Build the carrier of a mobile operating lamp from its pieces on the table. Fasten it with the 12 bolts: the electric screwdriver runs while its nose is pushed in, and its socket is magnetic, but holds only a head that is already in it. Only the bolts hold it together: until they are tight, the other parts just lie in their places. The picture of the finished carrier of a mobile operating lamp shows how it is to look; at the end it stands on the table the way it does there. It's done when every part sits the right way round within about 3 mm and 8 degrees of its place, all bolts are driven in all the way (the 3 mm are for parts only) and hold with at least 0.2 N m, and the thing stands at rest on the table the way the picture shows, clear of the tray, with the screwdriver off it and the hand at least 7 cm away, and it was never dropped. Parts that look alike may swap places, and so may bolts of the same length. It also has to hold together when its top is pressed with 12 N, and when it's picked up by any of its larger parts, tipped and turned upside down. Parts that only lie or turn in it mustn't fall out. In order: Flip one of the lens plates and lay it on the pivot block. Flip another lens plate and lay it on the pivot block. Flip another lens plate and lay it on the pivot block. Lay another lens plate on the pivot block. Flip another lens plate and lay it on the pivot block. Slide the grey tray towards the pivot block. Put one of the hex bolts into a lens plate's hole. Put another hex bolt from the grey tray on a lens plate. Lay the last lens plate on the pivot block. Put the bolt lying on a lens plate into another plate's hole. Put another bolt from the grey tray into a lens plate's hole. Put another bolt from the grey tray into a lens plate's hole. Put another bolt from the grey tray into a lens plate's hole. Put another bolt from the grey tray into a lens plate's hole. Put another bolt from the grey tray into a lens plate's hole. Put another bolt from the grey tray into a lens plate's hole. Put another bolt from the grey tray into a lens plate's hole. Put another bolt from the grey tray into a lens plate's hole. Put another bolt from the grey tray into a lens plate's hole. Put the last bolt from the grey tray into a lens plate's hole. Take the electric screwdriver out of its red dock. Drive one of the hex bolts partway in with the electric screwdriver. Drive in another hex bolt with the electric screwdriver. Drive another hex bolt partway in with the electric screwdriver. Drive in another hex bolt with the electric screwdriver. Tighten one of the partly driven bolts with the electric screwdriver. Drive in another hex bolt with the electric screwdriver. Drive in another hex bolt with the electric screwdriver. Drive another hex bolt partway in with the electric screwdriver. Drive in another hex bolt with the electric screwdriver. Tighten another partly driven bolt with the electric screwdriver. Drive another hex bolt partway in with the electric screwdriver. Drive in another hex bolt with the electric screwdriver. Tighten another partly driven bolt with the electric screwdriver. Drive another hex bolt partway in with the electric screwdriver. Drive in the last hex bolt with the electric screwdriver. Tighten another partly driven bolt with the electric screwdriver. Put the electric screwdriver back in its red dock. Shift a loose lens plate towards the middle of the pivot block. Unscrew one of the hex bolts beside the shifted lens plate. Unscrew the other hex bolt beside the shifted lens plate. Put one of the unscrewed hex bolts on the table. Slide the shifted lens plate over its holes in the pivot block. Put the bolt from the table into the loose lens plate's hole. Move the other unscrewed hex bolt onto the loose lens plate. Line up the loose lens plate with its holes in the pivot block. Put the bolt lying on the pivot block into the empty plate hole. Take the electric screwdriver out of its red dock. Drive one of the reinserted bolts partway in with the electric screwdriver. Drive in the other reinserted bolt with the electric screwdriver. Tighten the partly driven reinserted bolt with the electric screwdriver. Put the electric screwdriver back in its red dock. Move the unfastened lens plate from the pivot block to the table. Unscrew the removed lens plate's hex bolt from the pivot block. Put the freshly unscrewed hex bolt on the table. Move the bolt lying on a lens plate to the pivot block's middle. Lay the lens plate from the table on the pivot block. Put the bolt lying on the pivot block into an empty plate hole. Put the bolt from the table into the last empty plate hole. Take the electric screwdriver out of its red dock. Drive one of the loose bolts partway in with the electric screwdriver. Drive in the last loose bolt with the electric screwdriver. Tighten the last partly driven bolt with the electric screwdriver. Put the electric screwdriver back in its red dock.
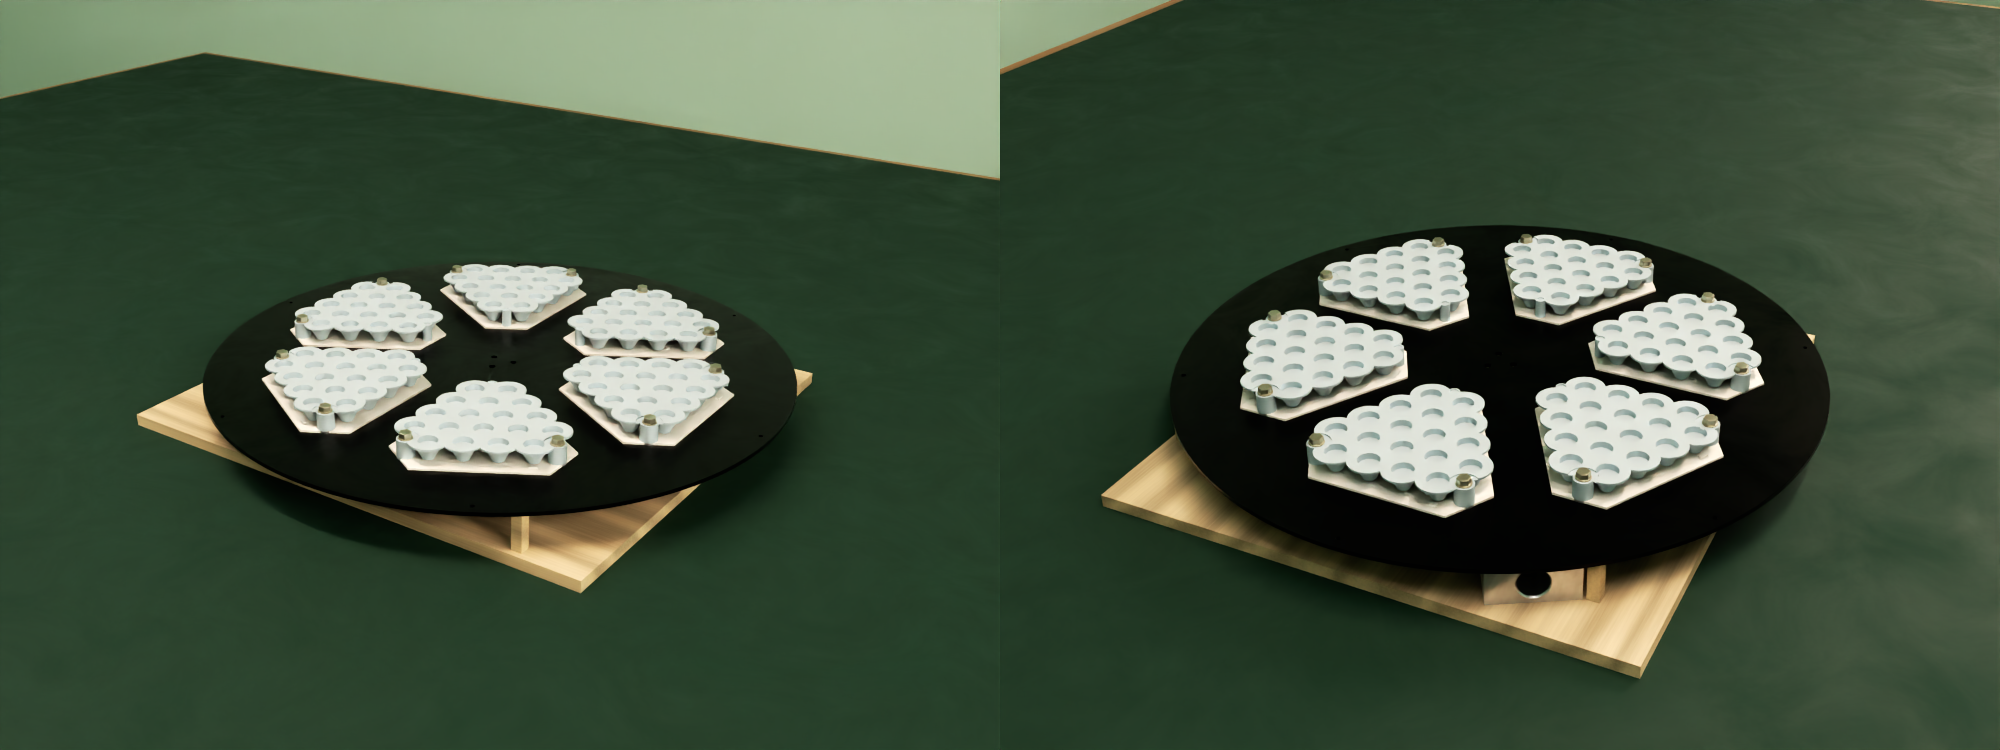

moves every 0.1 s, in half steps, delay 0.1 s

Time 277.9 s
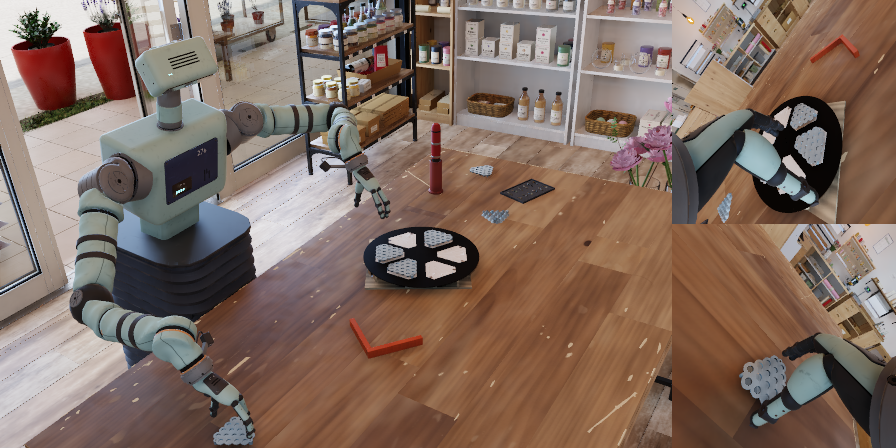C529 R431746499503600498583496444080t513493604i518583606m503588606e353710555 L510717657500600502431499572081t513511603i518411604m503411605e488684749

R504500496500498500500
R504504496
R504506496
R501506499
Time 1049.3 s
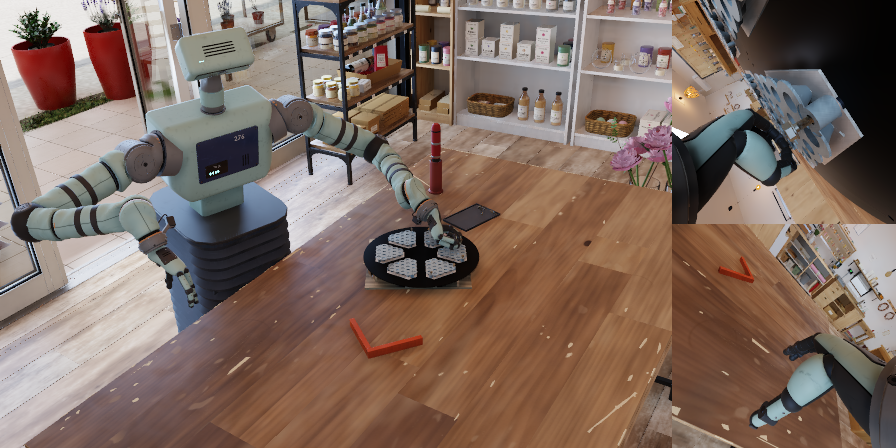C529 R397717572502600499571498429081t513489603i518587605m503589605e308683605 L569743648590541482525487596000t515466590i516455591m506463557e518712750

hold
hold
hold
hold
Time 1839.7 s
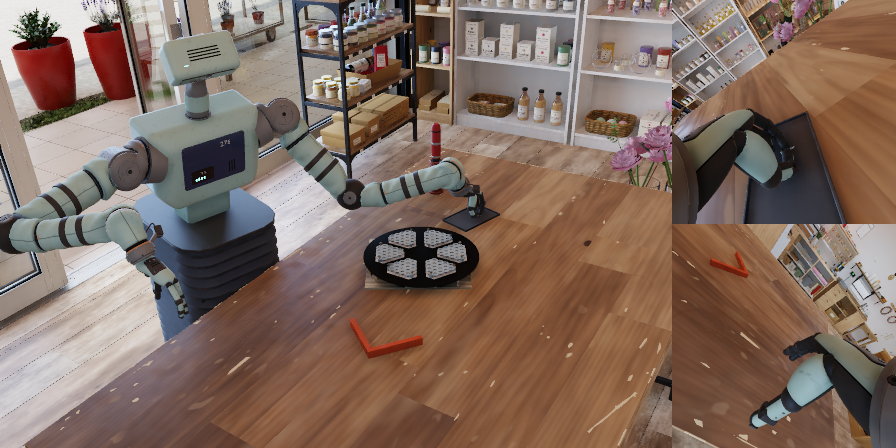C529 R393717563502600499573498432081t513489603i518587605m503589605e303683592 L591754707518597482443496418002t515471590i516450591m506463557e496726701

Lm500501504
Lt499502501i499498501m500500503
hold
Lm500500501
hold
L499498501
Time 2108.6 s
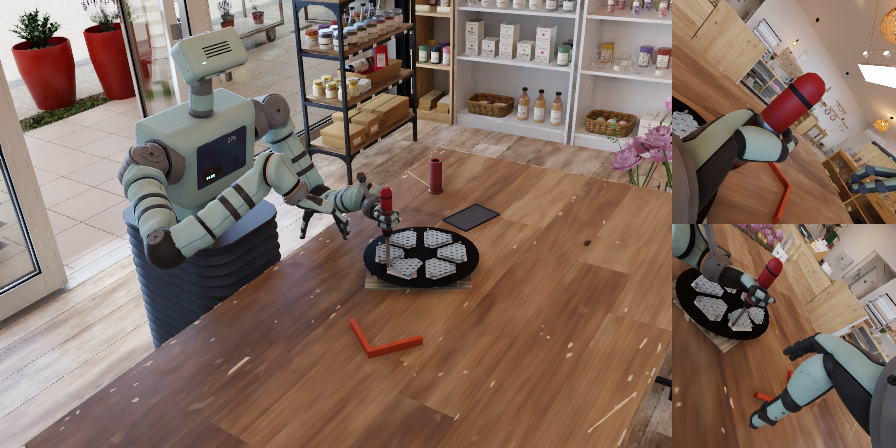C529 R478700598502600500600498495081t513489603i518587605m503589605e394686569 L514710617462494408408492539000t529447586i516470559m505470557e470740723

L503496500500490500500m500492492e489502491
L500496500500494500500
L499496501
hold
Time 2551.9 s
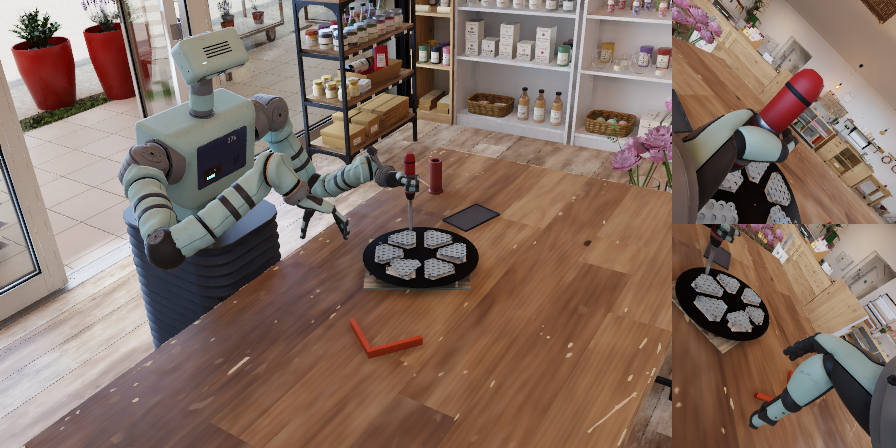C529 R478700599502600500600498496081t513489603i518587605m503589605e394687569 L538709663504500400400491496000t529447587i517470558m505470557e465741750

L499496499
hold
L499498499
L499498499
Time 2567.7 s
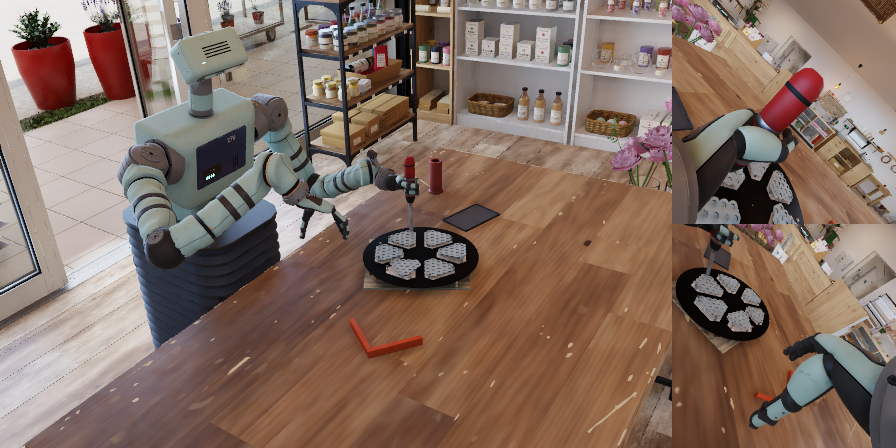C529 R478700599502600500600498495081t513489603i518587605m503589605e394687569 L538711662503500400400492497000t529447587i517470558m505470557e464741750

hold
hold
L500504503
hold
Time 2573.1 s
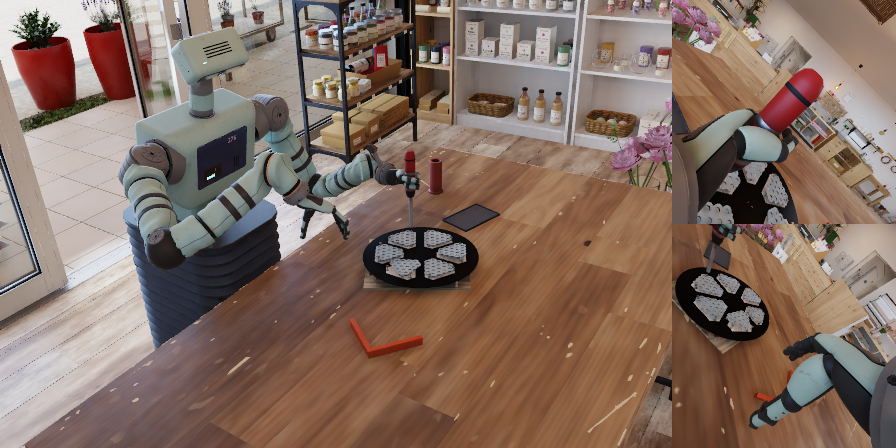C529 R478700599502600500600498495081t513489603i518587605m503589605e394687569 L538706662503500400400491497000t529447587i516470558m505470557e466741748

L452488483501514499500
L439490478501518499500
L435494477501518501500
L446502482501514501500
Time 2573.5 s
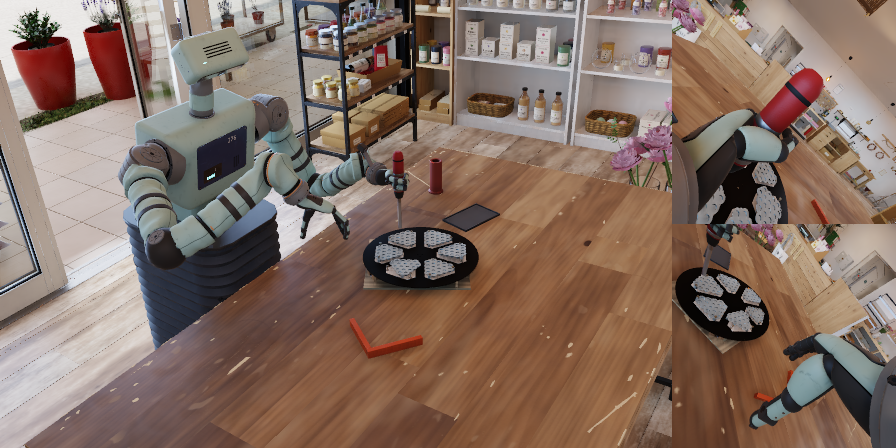C529 R478700599502600500600498496081t513489603i518587605m503589605e394687569 L526705657491500400401491509000t529447587i516470558m505470557e464741750

L463508488500512500500
L482508496
L493506501
hold
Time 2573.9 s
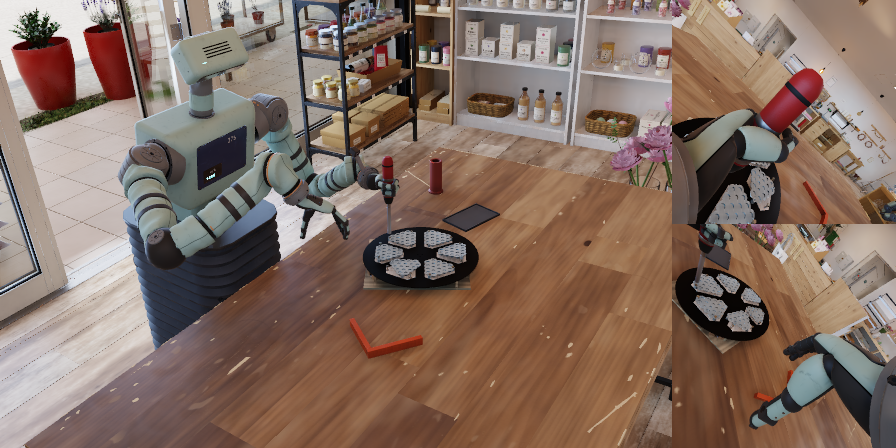C529 R478700599502600500600498495081t513489603i518587605m503589605e394687569 L521707655486500401401491514000t529447587i516470558m505470557e462742752

hold
L499496501m500492490
hold
Li502492489
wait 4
Li501492489
Lm501492491
hold
hold
hold
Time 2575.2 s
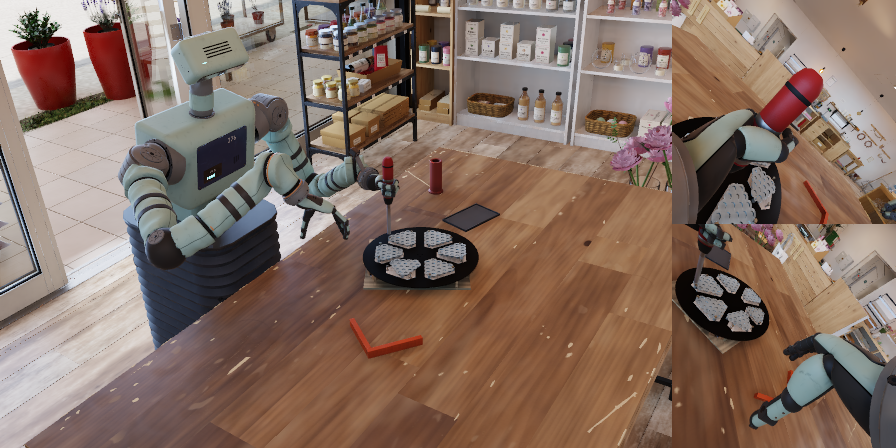C529 R478700599502600500600498495081t513489603i518587605m503589605e394687569 L521708656486500401401491514000t529447587i517470558m505470557e462742752

Lm500492491
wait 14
Lm500491492
hold
hold
L499500501
L500502503
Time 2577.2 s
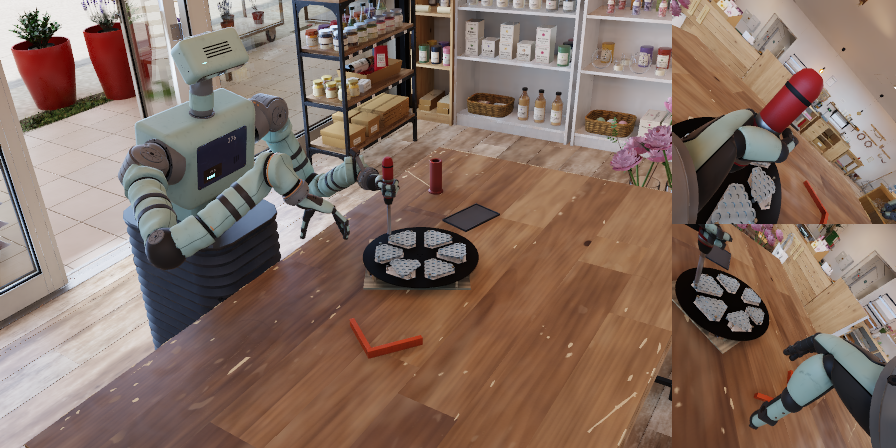C529 R478700599502600500600498495081t513489603i518587605m503589605e394687569 L521708656486500401401491514000t529447587i517470558m505470558e462742752

L500504500
L500504500
L500504500
L499504501
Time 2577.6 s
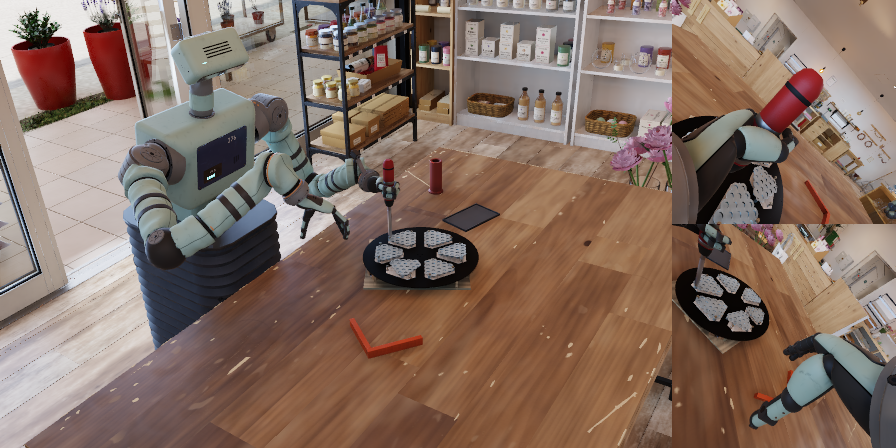C529 R478700599502600500600498495081t513489603i518587605m503589605e394687569 L521710655486500401401491514000t529447587i517470558m505470558e462742753

L497504500
L497508500500500500500m499492491
L499510501
L500510500
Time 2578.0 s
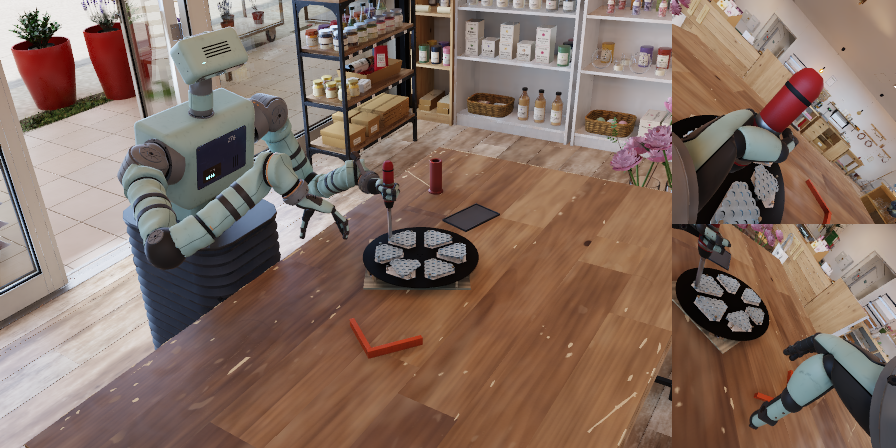C529 R478700599502600500600498495081t513489603i518587605m503589605e394687569 L521711655486500401401491514000t529447587i517470558m504470557e462742753

L500508500499500501500m500492491
hold
hold
hold
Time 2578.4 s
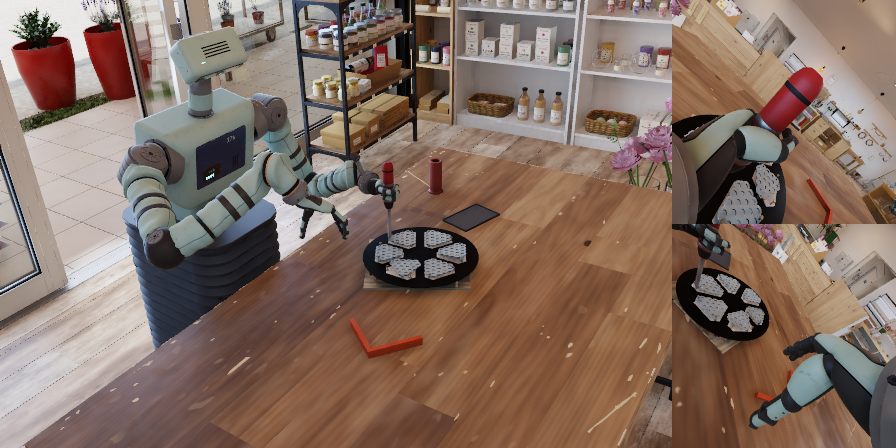C529 R478700599502600500600498495081t513489603i518587605m503589605e394687569 L521711655486501401401491514000t529447587i517470558m504470557e462742753

hold
L497502503
hold
Li501492489
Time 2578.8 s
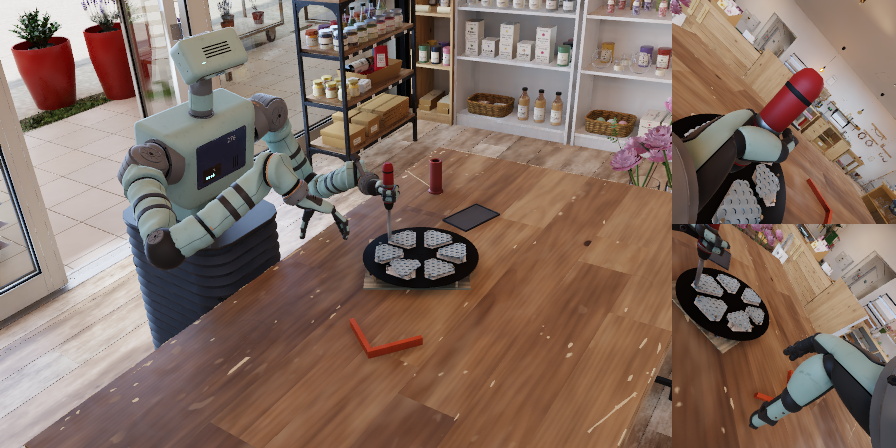C529 R478700599502600500600498496081t513489603i518587605m503589605e394687569 L521711655486500401401491514000t529447587i517470558m504470557e461742753

hold
Lm501492491
hold
hold
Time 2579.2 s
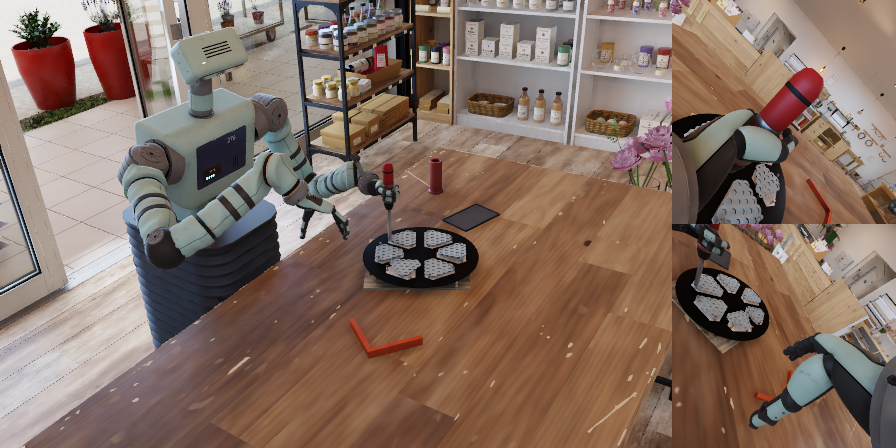C529 R478700599502600500600498495081t513489603i518587605m503589605e394687569 L521711655486500401401491514000t529447587i517469559m505470558e461742753

L499500501
L499496501
L499492501500500500500
L499488501
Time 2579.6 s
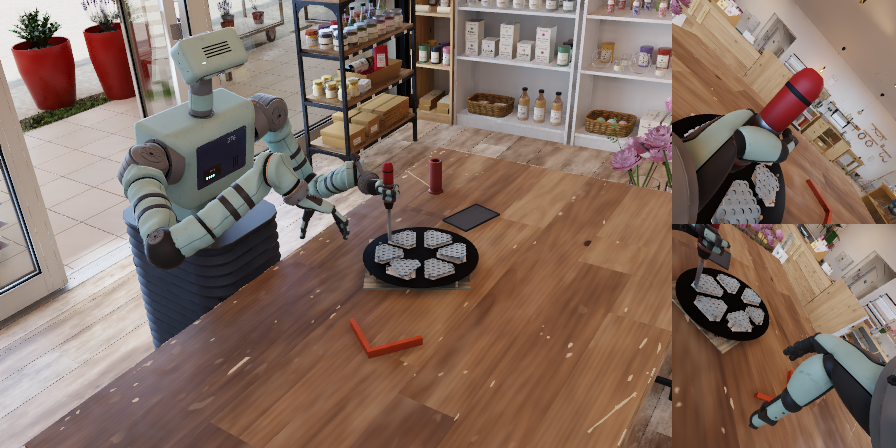C529 R478700599502600500600498495081t513489603i518587605m503589605e394687569 L521711655486501401401491514000t529447587i517469558m505470558e461742753

L499486501
L499484501
L496486501m500492490
L496486501
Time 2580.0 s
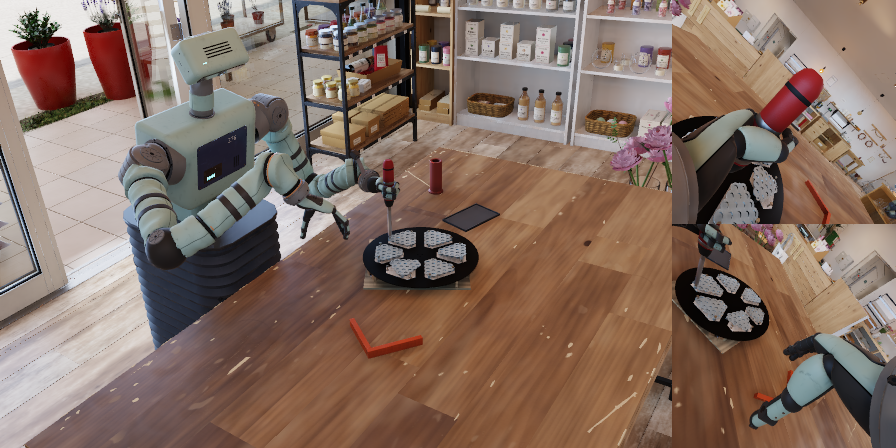C529 R478700599502600500600498496081t513489603i518587605m503589605e394686569 L521709655486500401401491514000t529447587i517470558m505470557e462742752

L499488501
L499490501
hold
hold
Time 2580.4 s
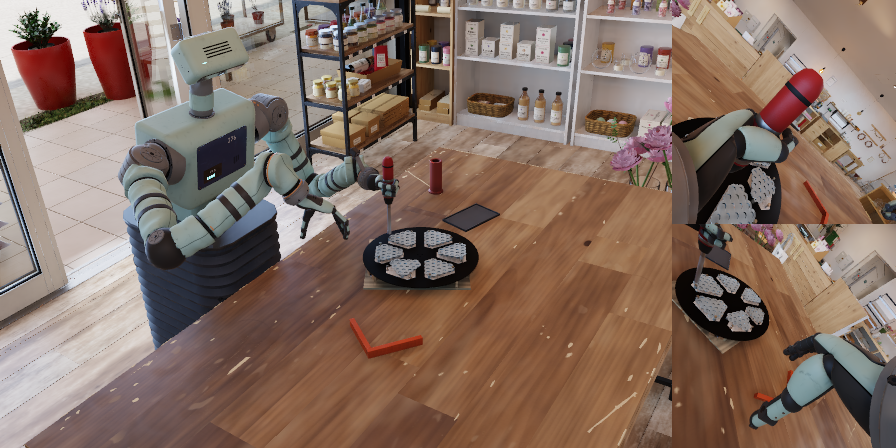C529 R478700599502600500600498496081t513489603i518587605m503589605e394687569 L521707655486500401401491514000t529447587i517470558m505470557e462742752

Lm500492491
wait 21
Li501492488
hold
hold
hold
hold
hold
hold
hold
hold
hold
hold
hold
hold
hold
hold
Li502492489
hold
hold
hold
hold
hold
hold
hold
hold
Li501492489
hold
hold
hold
hold
hold
hold
hold
hold
hold
hold
Lm501492491
hold
hold
hold
hold
hold
hold
hold
hold
hold
Lm500492491
hold
hold
hold
hold
hold
hold
hold
hold
hold
hold
hold
Lm500491492
hold
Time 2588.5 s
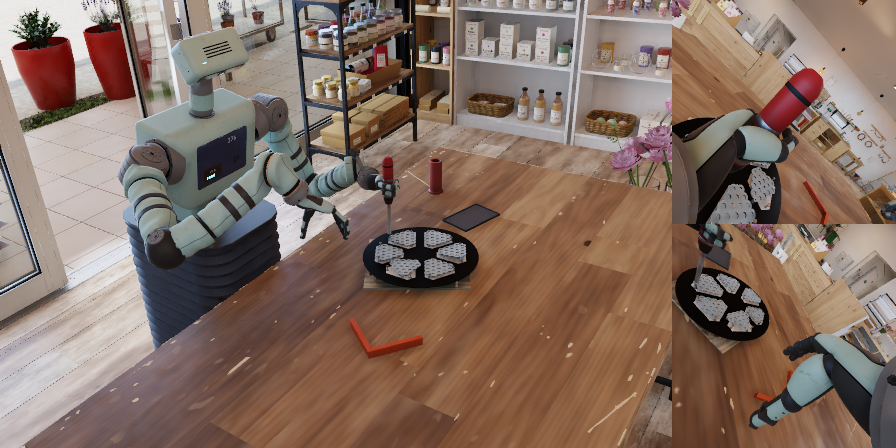C529 R478700599502600500600498495081t513489603i518587605m503589605e394687569 L521707655486500401401491514000t529447587i517470558m505470557e462742752

hold
hold
hold
hold
Lm500492491
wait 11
Lm500492490
hold
hold
hold
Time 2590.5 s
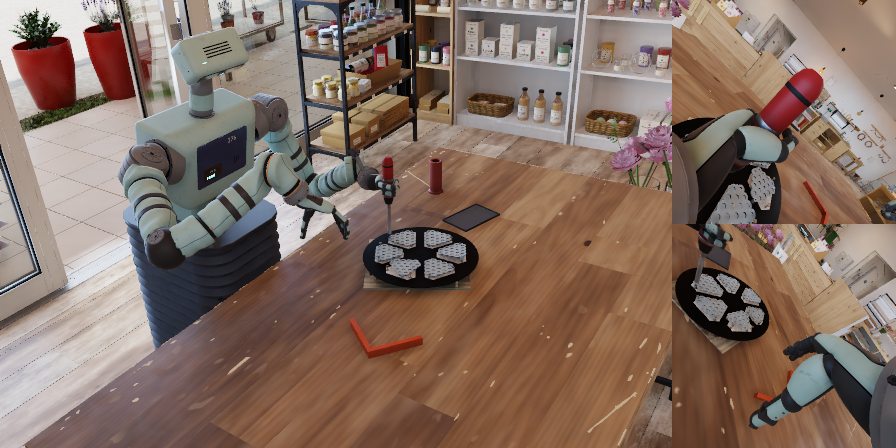C529 R478700599502600500600498495081t513489603i518587605m503589605e394687569 L521707655486500401401491514000t529447587i517470558m505470557e462742752

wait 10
Lm501492491
hold
hold
hold
hold
L497492500
L496488499500502500500m500492491
L483486489500508500500
L468486476501516499500
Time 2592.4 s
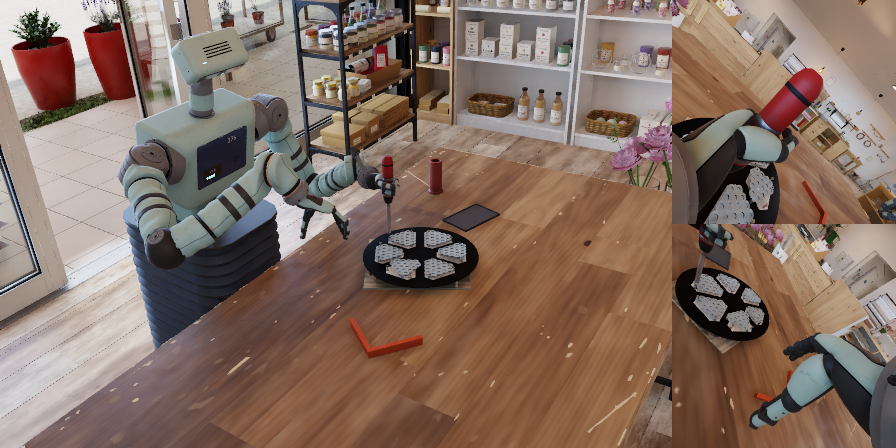C529 R478700599502600500600498495081t513489603i518587605m503589605e394687569 L519706654484500401402491516000t529447587i517470558m505470557e464741751

L462488467501520499500
L464494466500520500500
L473500476501516501500
L486500489
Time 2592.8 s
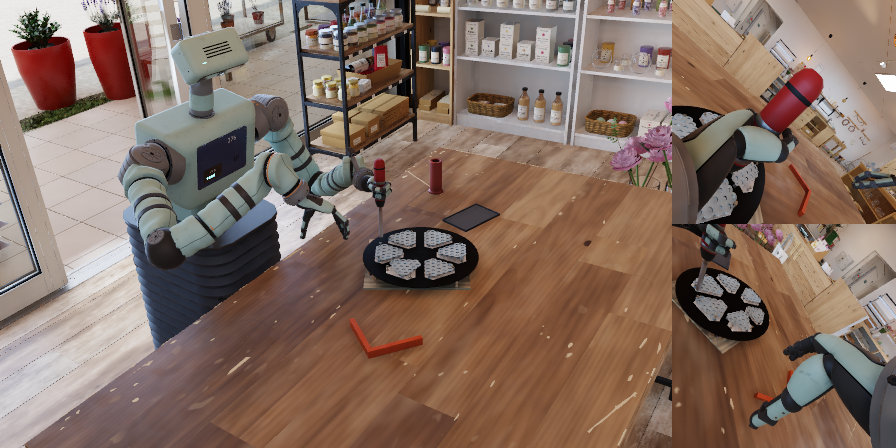C529 R478700598502600500600498495081t513489603i518587605m503589605e394687569 L512705647470500404405491530000t529447587i517470558m505470557e468740751

L494500497501502499500
hold
hold
hold
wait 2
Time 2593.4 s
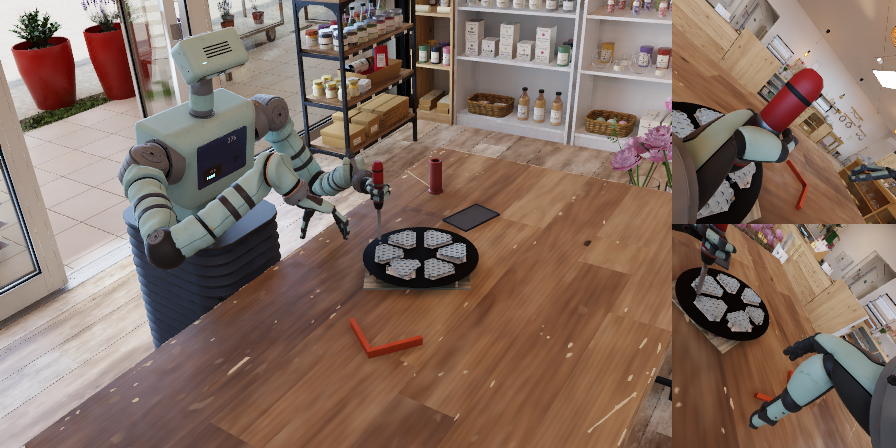C529 R478700599502600500600498495081t513489603i518587605m503589605e394687569 L512706646470500405405491530000t529447587i516470558m505470557e469739751

hold
hold
hold
hold
hold
hold
hold
hold
Lm500492491
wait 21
Li501492488
hold
hold
Lm500491492
hold
hold
hold
Li501492489m500492491
hold
hold
hold
hold
Lt499497498
L499498501
L501500501t499496497
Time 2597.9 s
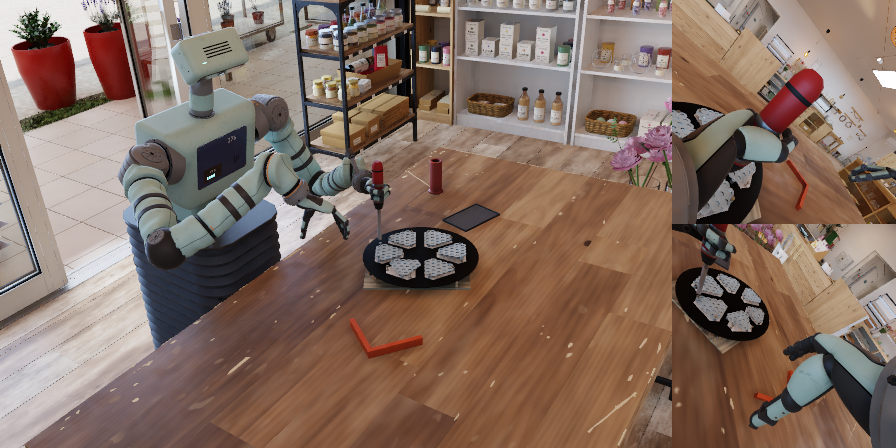C529 R478700599502600500600498495081t513489603i518587605m503589605e394687569 L512706646470500405405491530000t529447587i516470558m504470558e469739751

L503502500
L503504500m501492491
L499504501t499496498
L497502503
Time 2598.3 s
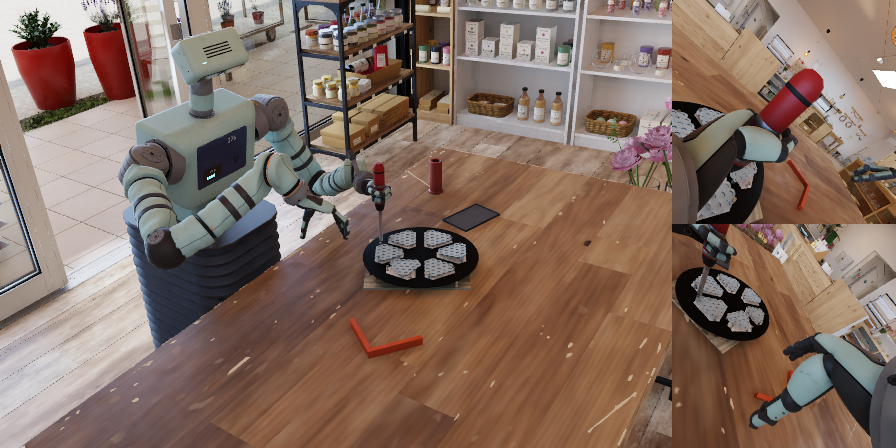C529 R478700599502600500600498495081t513489603i518587605m503589605e394687569 L513707646469500405405491530000t529446586i516470558m505470557e469739751

L499502501t500498499
Lt500499499
L497500500
L497500500i502492489
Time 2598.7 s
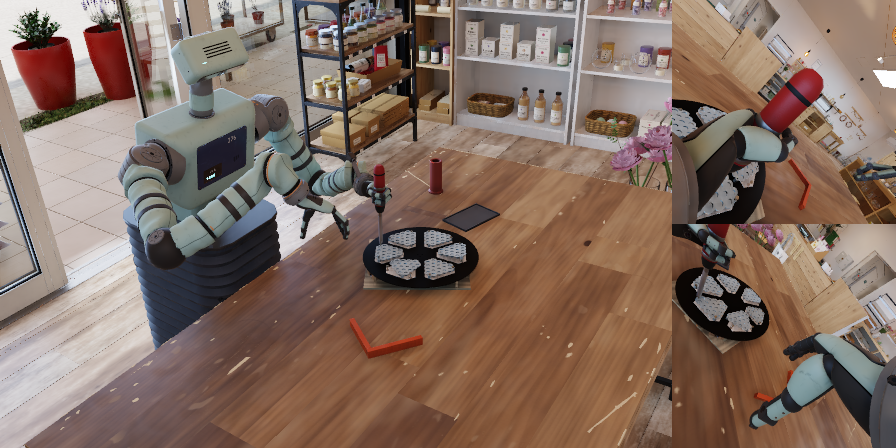C529 R478700599502600500600498495081t513489603i518587605m503589605e394687569 L512708646469500405405491530000t529447586i516470558m505470557e468739752

L499496501t499498499
hold
hold
Lm500492491
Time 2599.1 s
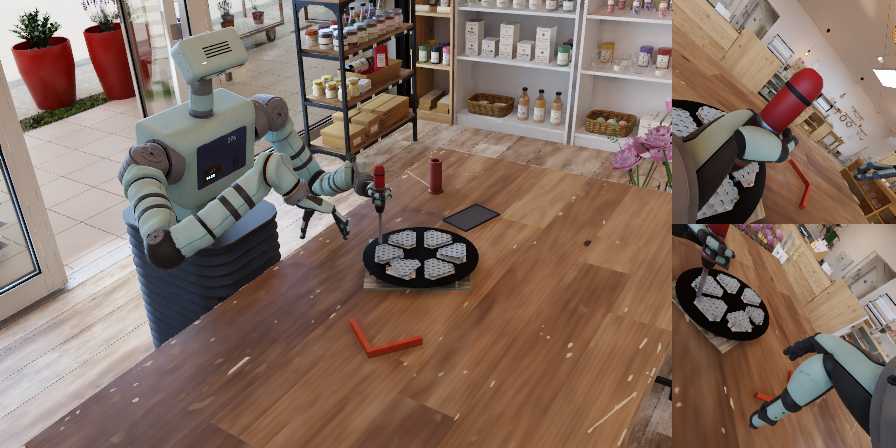C529 R478700599502600500600498495081t513489603i518587605m503589605e394687569 L512709646469500405405491530000t529447586i517470558m505470557e468739752

hold
hold
hold
hold
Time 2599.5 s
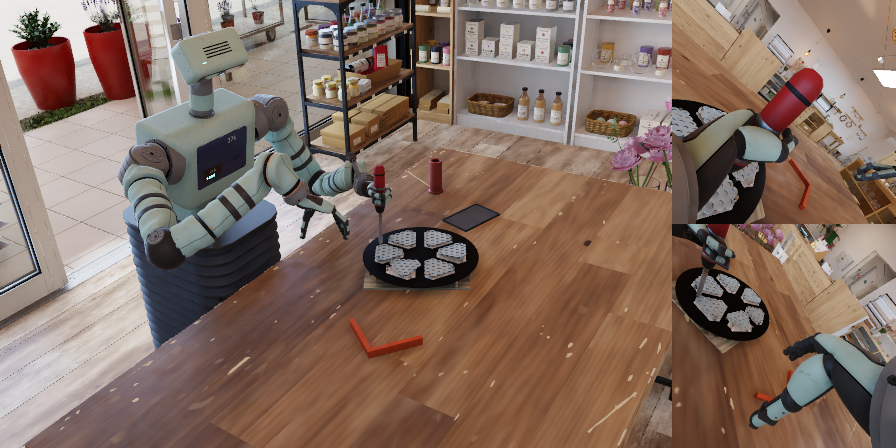C529 R478700599502600500600498496081t513489603i518587605m503589605e394687569 L512709646469500405405491530000t529447586i517470558m505470557e468739752

Li501492489
hold
hold
hold
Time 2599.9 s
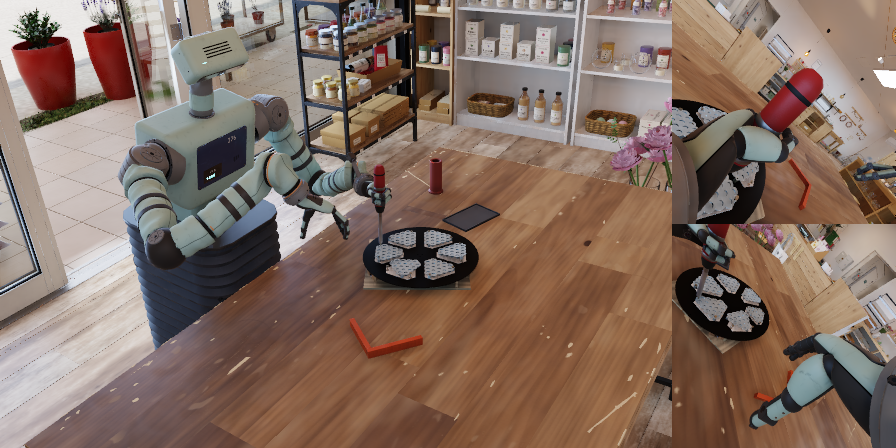C529 R478700599502600500600498495081t513489603i518587605m503589605e394687569 L512709646469500405405491530000t529447586i517470558m505470557e468739752

hold
hold
hold
hold
hold
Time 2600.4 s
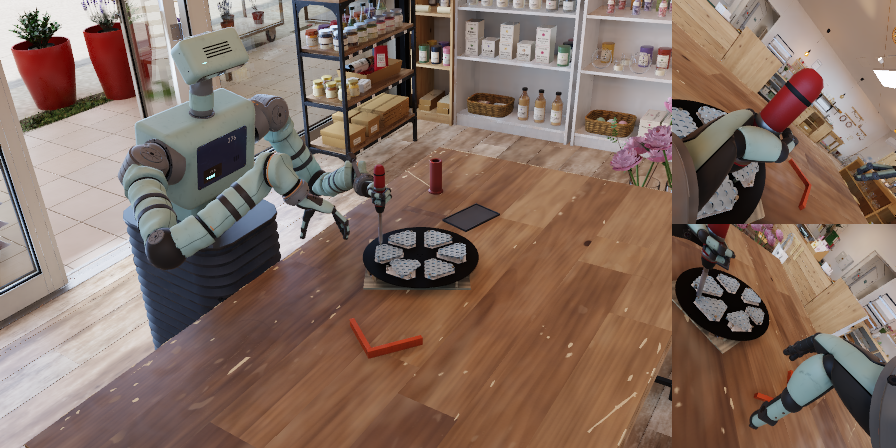C529 R478700599502600500600498495081t513489603i518587605m503589605e394687569 L512709646469500405405491530000t529447586i517470558m505470557e468739752

hold
Lm499492490
hold
hold
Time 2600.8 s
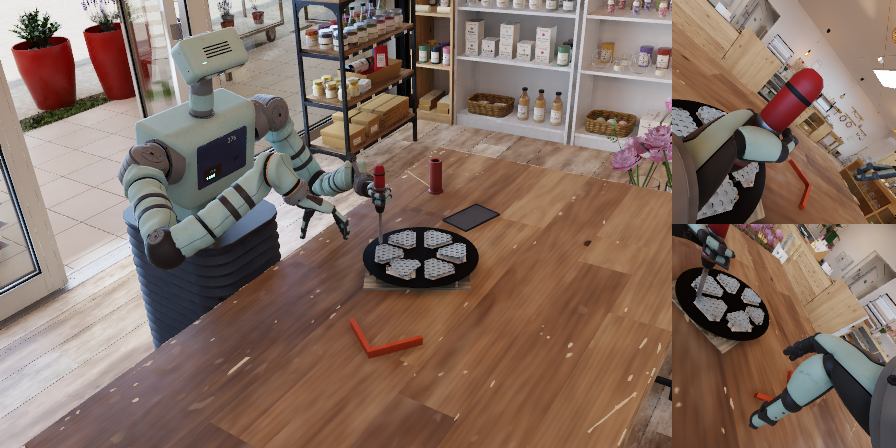C529 R478700599502600500600498496081t513489603i518587605m503589605e394687569 L512709646469500405405491530000t529447586i517470558m504470557e468739752

Lm500492491
hold
hold
Lm501492491
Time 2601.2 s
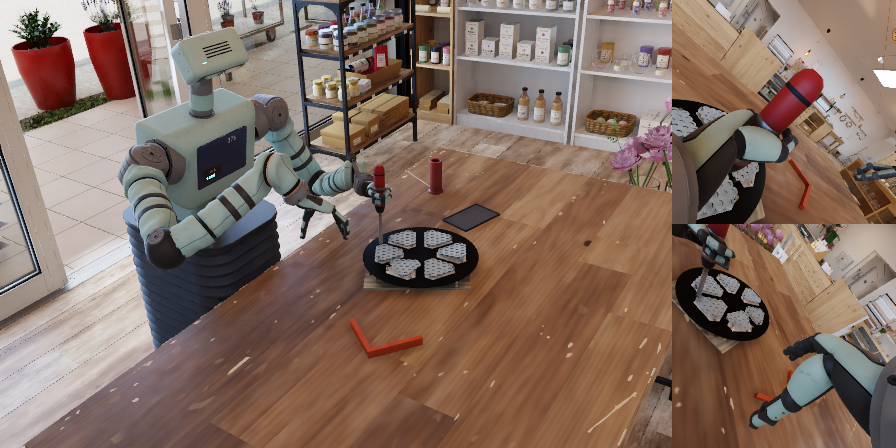C529 R478700599502600500600498495081t513489603i518587605m503589605e394687569 L512708646470500405405491530000t529447586i517470558m504470557e468739752

hold
hold
hold
hold
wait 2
